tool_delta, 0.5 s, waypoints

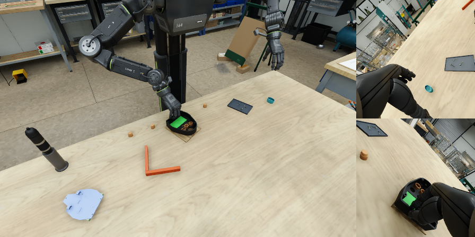R -21 577 621, 0 100 0, 75 0 -66, 0, tips 13 34 104, 18 43 106, 4 44 105, -11 44 102, -23 40 92. L 463 433 845, 0 100 0, -17 0 99, 81, tips 13 10 103, 18 -89 104, 3 -90 105, -11 -90 102, -24 -88 86. Base. Camera 617, -1 70 72, 100 1 0

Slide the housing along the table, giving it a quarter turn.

R512510501499499528501t504530484i497481491m500493496r501496498l499499499 L500500500 B500500500
